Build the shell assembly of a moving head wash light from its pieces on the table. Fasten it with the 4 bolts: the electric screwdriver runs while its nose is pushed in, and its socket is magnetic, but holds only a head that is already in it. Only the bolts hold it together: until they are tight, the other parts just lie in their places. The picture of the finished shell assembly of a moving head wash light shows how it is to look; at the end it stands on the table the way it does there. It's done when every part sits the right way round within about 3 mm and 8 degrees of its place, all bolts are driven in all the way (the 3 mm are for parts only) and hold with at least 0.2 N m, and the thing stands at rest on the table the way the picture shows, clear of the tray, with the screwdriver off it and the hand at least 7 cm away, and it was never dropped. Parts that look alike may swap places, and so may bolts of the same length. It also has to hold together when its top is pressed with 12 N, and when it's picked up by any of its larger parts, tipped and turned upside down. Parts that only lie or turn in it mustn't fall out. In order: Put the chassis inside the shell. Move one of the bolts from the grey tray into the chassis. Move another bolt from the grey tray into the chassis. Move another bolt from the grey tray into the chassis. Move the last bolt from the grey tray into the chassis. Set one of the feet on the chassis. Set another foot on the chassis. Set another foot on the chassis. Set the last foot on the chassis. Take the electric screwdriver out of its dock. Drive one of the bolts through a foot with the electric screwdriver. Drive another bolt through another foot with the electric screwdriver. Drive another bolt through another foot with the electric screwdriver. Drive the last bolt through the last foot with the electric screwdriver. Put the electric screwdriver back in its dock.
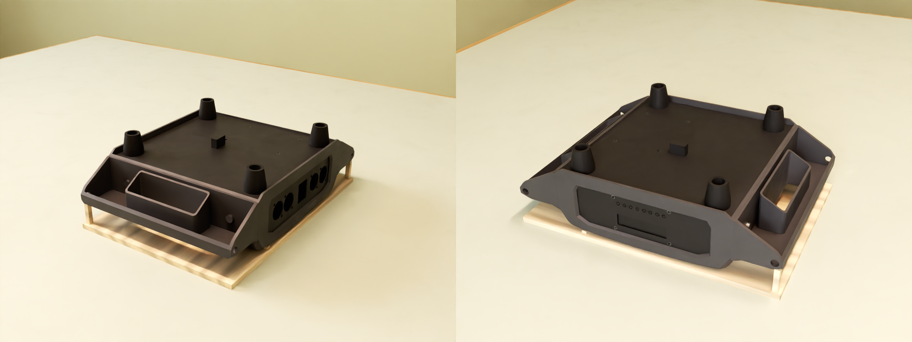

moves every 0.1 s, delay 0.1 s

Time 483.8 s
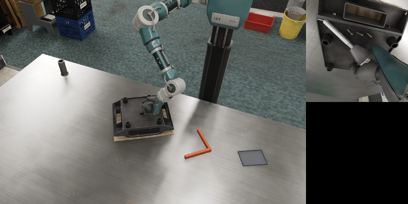C545 R483721464406526523520595475000t536564603i519534574m505534574r491530572l478529570e490636513

R504505497495491483500
R505505496495490482500
R505505496495490482500e485498519
R505505497495490483500t497510494
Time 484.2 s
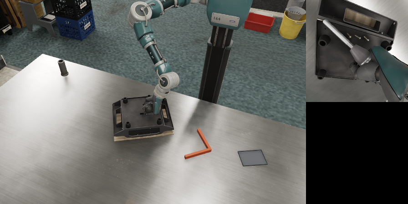C545 R484724462413548509544586475000t536564602i519534574m505534574r491530572l478529570e483635521

R505504497495491483500
R505504496495491482500
R506503497495491482500
R506502497495490483500t498510494
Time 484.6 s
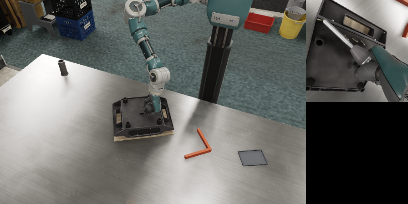C545 R486727460427568495567571478000t536564602i519534574m505534574r491530572l478528570e478635529

R507502498495490483500m499507476
R507502497495491483500
R508501497495491483500
R508500498495490483500
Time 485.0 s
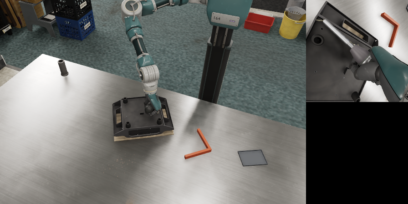C545 R489729458447582481584551485000t536564603i519534574m505534574r491530572l478528570e474638536

R508500498496490483500
R509499498496491483500
R509499498496491482500
R508500498496491483500m500507476
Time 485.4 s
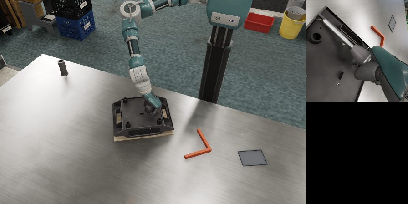C545 R493730456471591471596529495000t536564603i519534574m505534574r491530572l478528570e473644541

R507500499497492487500
R505499500499495493500i501508478
R501499501500500500500
R499499501502504506500e499491496
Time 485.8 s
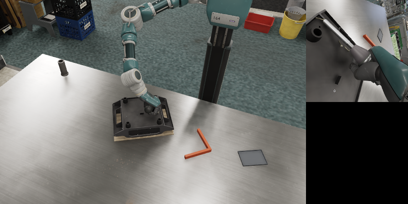C545 R496731455492593465599510504000t536564603i519534574m505534574r491530572l478528570e474650542

R496498502503506512500r499510474
R495497502503508516500
R495496504504510517500
R495496505504510517500
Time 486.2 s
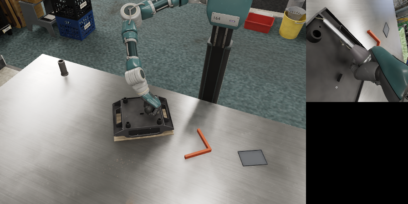C545 R494731455476592469597525497000t537564603i520534574m505534574r491529572l478528570e473645540

R495496504504509517500i500508478
R496496503504509517500
R496496503504510517500
R496495504504510517500l500512474e507488483
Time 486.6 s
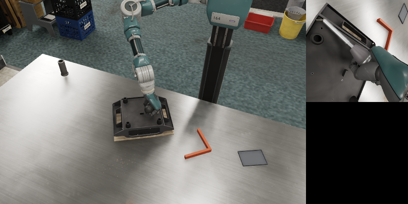C545 R490730457450584479587548487000t537564603i519534574m505534574r491529572l478528570e474638536

R496495504504510517500
R496495504504510517500
R497495505504510516500
R498494505504510516500l499512474
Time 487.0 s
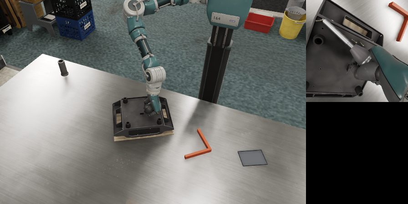C545 R487728459429570493570568479000t537564603i519534574m505534574r491529572l479528570e477634529

R498493505504510517500
R499492504504510517500e516497477
R500491505504510517500
R500491505504510517500
